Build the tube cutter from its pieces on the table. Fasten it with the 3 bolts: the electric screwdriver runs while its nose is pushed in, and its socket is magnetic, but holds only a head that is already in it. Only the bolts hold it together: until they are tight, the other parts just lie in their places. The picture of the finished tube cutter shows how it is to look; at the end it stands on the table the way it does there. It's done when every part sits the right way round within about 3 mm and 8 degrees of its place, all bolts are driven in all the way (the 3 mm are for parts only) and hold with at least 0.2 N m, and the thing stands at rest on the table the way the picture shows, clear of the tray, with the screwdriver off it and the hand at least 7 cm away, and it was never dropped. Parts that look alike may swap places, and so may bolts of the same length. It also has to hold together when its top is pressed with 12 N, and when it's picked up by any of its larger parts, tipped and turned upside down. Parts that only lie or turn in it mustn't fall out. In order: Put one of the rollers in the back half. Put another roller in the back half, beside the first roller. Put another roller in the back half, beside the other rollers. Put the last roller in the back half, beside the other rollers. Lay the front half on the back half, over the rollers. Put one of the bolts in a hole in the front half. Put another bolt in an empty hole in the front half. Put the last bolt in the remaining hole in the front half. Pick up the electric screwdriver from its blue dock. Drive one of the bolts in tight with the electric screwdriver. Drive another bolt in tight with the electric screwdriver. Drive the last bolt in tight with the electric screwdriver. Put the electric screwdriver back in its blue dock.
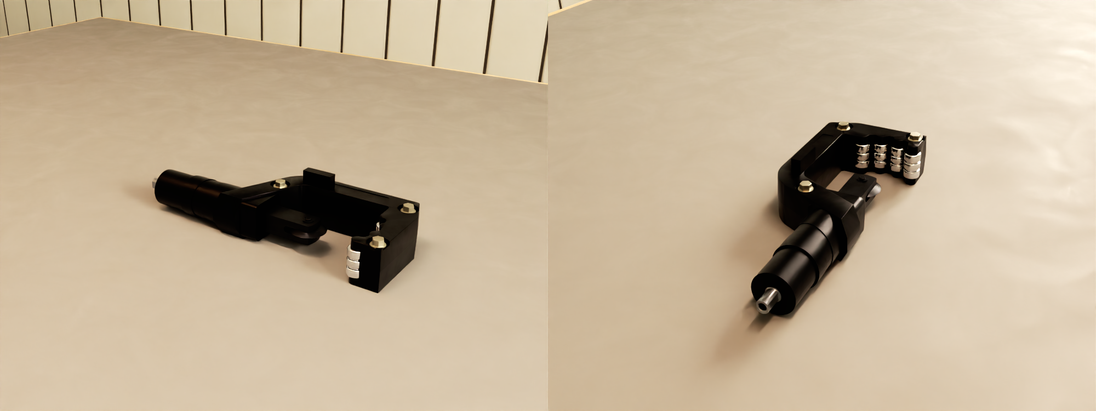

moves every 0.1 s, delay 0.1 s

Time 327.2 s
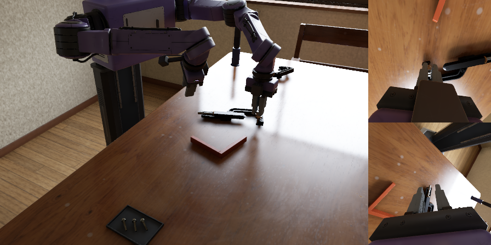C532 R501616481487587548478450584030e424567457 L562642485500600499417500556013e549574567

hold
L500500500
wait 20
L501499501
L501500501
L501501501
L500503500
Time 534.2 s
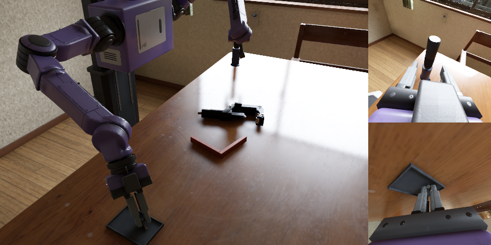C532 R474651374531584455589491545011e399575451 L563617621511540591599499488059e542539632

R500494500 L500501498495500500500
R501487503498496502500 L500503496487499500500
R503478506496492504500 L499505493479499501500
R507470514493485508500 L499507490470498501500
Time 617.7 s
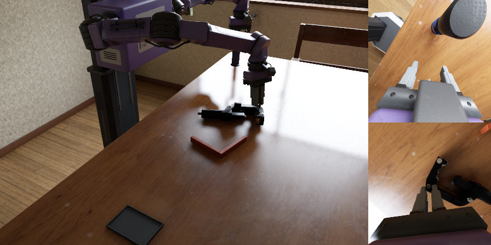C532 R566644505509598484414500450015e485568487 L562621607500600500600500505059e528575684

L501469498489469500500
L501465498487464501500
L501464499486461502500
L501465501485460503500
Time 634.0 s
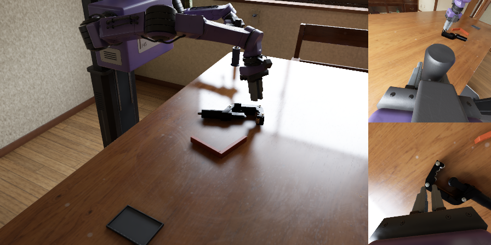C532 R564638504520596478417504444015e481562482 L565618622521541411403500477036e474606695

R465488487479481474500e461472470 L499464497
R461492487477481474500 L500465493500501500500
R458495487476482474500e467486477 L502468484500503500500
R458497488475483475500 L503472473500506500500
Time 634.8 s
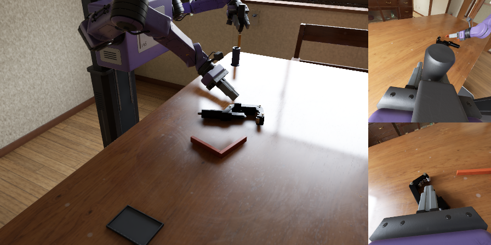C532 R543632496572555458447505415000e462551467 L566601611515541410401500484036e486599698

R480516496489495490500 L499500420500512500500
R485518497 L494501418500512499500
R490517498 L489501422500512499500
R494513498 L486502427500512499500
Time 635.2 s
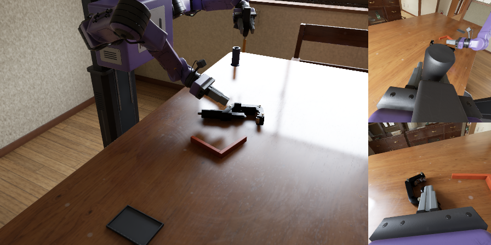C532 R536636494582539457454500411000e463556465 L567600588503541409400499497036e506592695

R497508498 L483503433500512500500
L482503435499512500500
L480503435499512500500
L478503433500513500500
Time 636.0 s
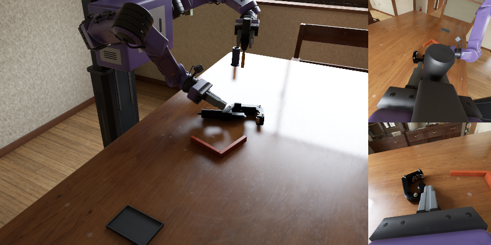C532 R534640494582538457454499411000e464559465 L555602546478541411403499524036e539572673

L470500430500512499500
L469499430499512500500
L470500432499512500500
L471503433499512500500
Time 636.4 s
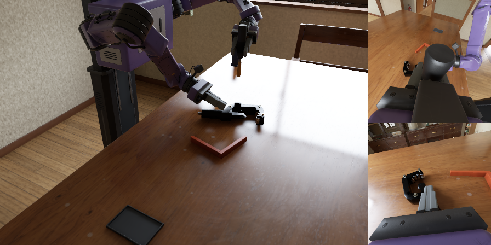C532 R534640494582538457454499411000e464559465 L547602525467541415407500536036e550567653

L474507438500512500500
L478513444500510500500
L483518454500508500500
L487522465499506500500
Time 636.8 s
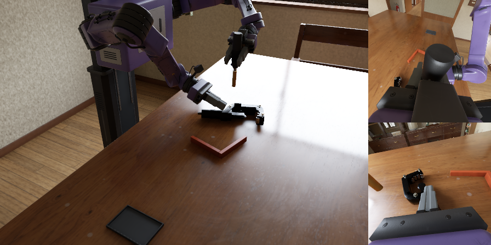C532 R534640494582538457454499411000e464559465 L539604505456541420412499548036e554567632

L492524476
L495525485
L498521492
L499516496
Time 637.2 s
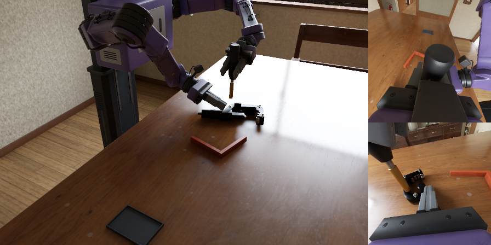C532 R534640494582538457454499411000e464559465 L535611496452540422415500553036e555573621

L500509499
hold
hold
hold
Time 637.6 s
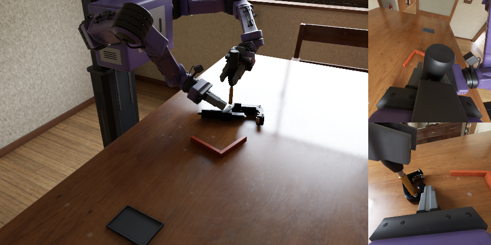C532 R534640494582538457454499411000e464559465 L535615495452540422415500553036e555575619

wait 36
R500502501
R500505501500500499500
R500508501
R500510501
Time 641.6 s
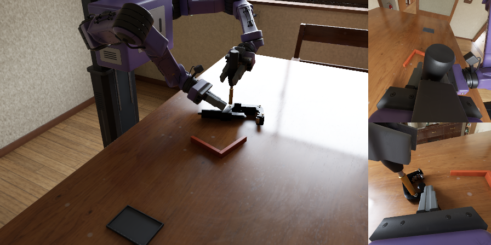C532 R534640494582538457454499411000e464559465 L535615495452540422415500552036e555575619

R501509500
R500508500
R500509500
hold
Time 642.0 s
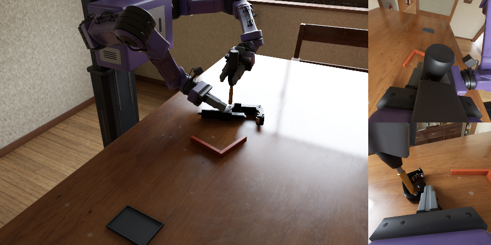C532 R535642494583536457454499411000e466561466 L535615495452540422415500553036e555575619

R499509499
hold
hold
R499509499502501503500
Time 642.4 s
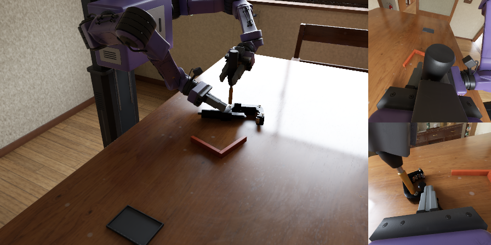C532 R535642494583534457454499411000e466562466 L535615495452540422415500552036e555575619

hold
hold
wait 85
L502502498
L502503496
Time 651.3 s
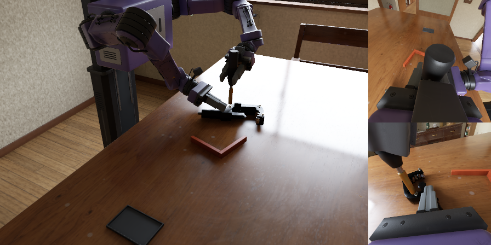C532 R535642494583535456453500411000e466562466 L535615495452540422415500553036e555575619

L502505495501499501500
L502506495
L502506497
L502507499
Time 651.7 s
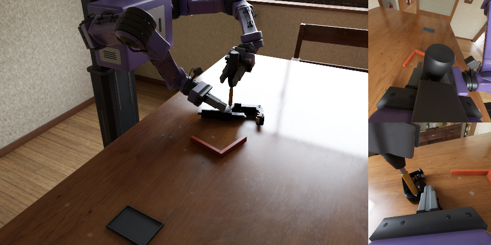C532 R535642494583535456453500411000e466562466 L535616494452540422415499552036e555576618

L502507500
L502509499
R499509498 L502509499
L502509499
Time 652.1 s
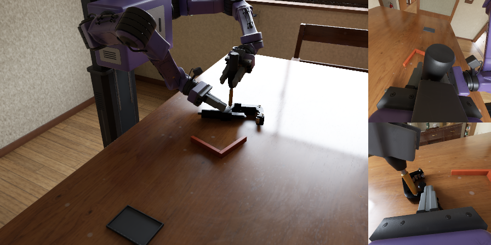C532 R535642494583535456453500411000e466562466 L535617494452540422414499552036e555576618

hold
L501506499
hold
hold
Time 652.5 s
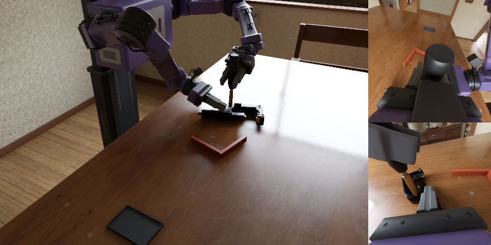C532 R535642494583535456454500411000e466562466 L535618494452540422414499552036e555577618

L502506498
hold
L502506498
L501506498
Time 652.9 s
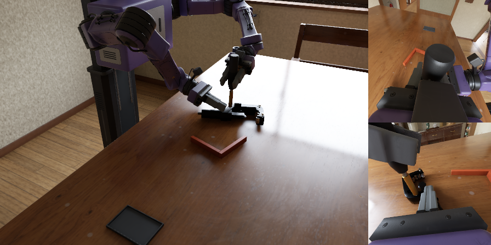C532 R535642494583534456454500411000e466562466 L535618494452540422414499552036e555577618

hold
hold
L501506499
hold
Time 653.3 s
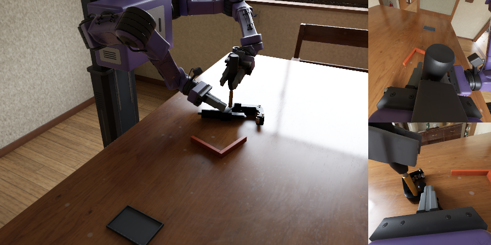C532 R535642494583534456454500411000e466562466 L535619494452540422414499552036e555577618

hold
hold
L501506498
hold
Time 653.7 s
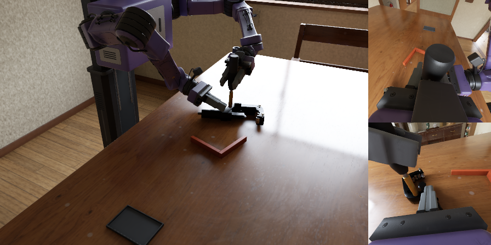C532 R535642494583535456454500411000e466562466 L535619494452540422414499552036e555577618

hold
L502506499
hold
L502506499
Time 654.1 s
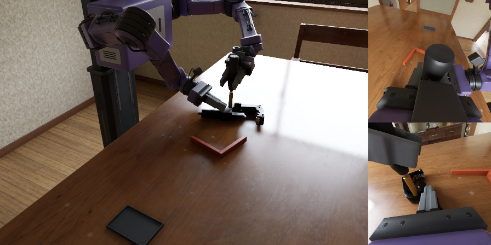C532 R535642494583535456454500411000e466562466 L535619494452540422414499552036e555577618

hold
hold
hold
hold
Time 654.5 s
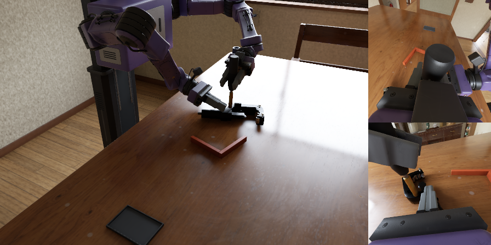C532 R535642494583535456454500411000e466562466 L535619494452540422414499552036e555578618

hold
hold
L501505499
hold
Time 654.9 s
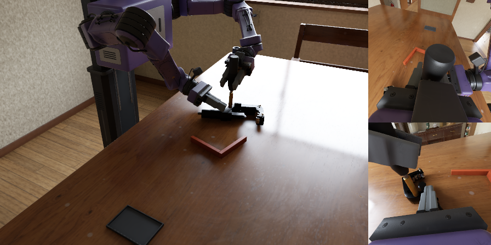C532 R534642494583535456454500411000e466562466 L535619494453540422414499551036e555577618

hold
hold
hold
hold
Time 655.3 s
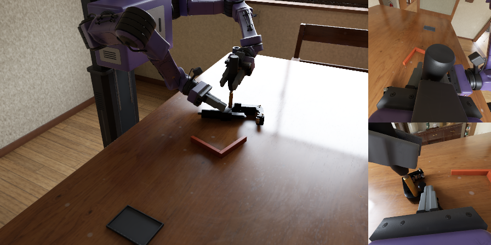C532 R534642494583535456454500411000e466562466 L535619494452540422414499552036e555578618

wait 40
L501503499
L501499499
L501492499
L502486498
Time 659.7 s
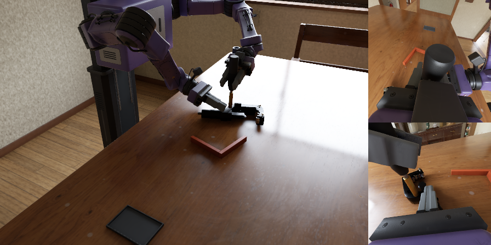C532 R534642494583535456454500411000e466562466 L535619494452540422414499552036e555578618

L509482496e500496499
Re499504498 L519479492
L531487488
L542494483
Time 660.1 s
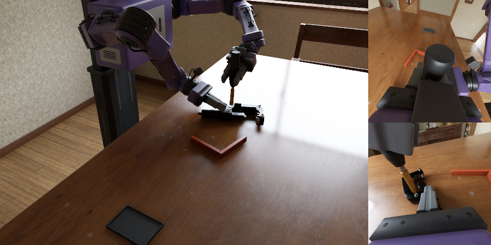C532 R535642494583535456454500411000e466562466 L537615494452540422414499552036e555576618

L549498479
L551500477
L548500472
L544500468
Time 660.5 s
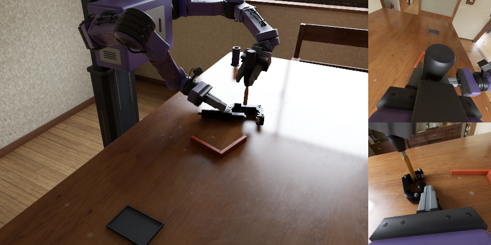C532 R535642494583535456453500411000e466563465 L550613488452540422415499552036e554579610

L534503471
L523505478
L513507487
hold
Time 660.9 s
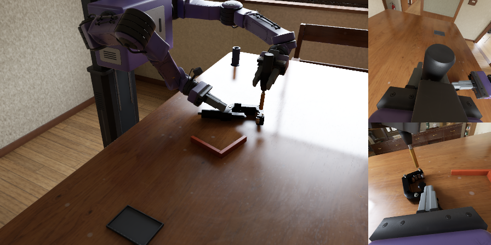C532 R535642494583535456454500411000e466563465 L561613480452540422415499552036e549582596

hold
hold
hold
hold
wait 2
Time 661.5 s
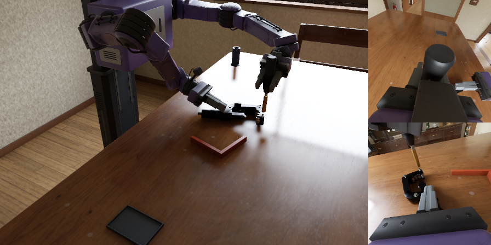C532 R535642494583535456453500411000e466563465 L562614479452540422414499552036e547583593

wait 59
L501501499
L501502499
L500504499
L500506500501500499500
L499507500
L500508500
L500508500
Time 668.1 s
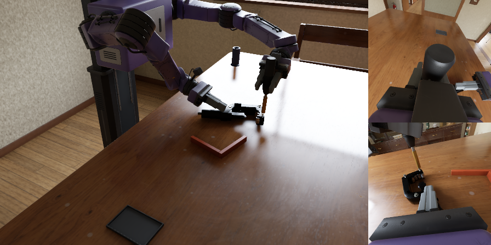C532 R535642494583535456453500411000e466563465 L562616479453541422414499552036e547584593

L501508500
L501508500
L501510499
L501510499
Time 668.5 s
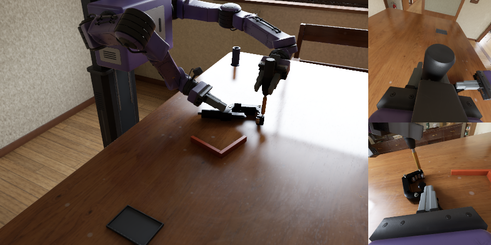C532 R535642494583535456453500411000e466563465 L562617479453541422414500552036e547584594

L501510499
hold
L501509499
hold
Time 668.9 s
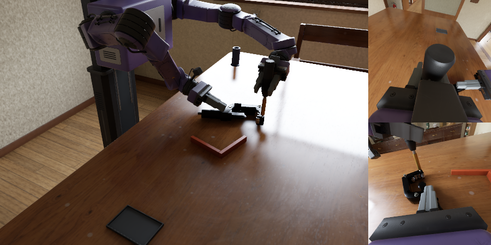C532 R534642494583535456454500411000e466563465 L562618479453541422414500552036e547585593

L501507500
hold
L502507499
L502507499
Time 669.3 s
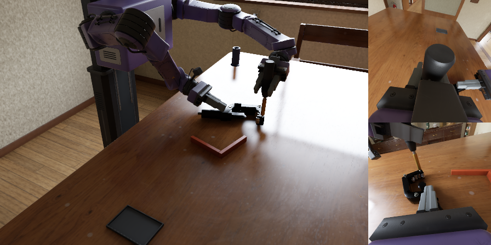C532 R534642494583535456453500411000e466563465 L562618479453541422414500552036e547585594

hold
L501507499
hold
L501507499
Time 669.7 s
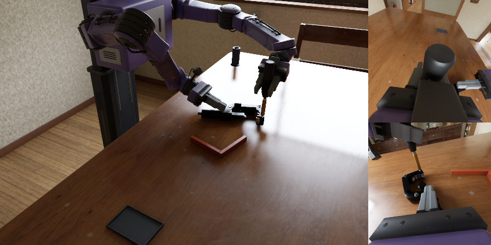C532 R534642494583535456454500411000e466563465 L562619479453541422414500552036e547585593

hold
L501507500
hold
L501507499
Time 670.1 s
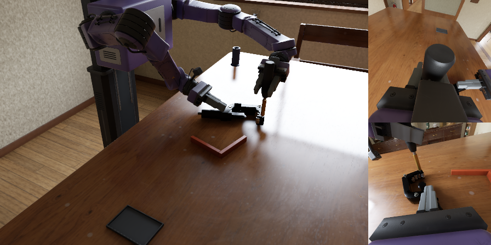C532 R534642494583535456453500411000e466563465 L562619479453541422414500552036e547585593

L502507499
hold
L502507499
hold
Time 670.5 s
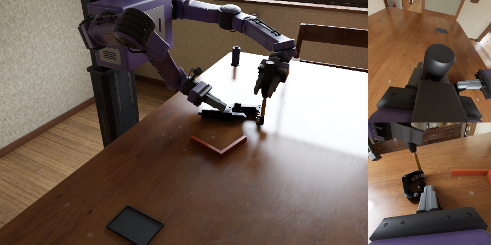C532 R534642494583535456454500411000e466563465 L562619479453541422414500552036e547586593

L501507499
L501507499
hold
hold
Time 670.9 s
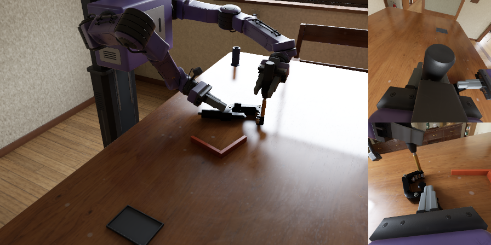C532 R534642494583535456453500411000e466563465 L562620479453541422414500552036e547586593

hold
hold
hold
hold
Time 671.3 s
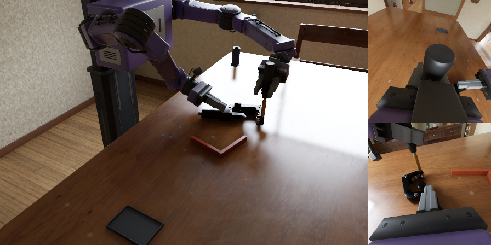C532 R535642494583535456453500411000e466563465 L562620479453541421414499551036e547586594

hold
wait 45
L501504499
L501502499
L501498499
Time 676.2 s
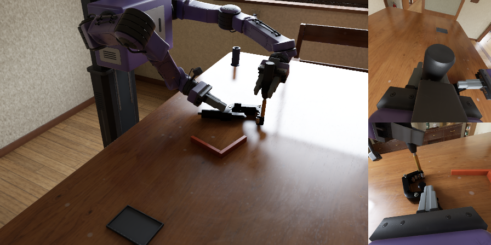C532 R535642494583535456453500411000e466563465 L562620479453541422414500552036e547586593

L501493500
L501488502
L501483506
L501481516
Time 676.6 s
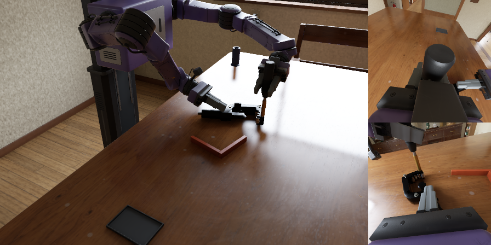C532 R535642494583535456454500411000e466563465 L562619479453541422414500552036e548585594

L501488528
L502495536
L503500539
L502504534
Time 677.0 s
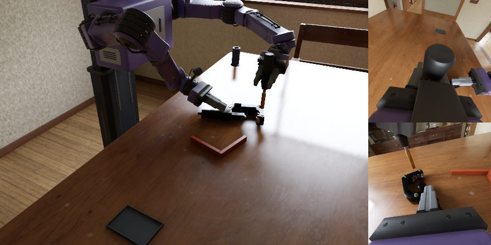C532 R535642494583535456454500411000e466563465 L562614485453541422414500551036e551581602

L502506524
L502507513
hold
hold
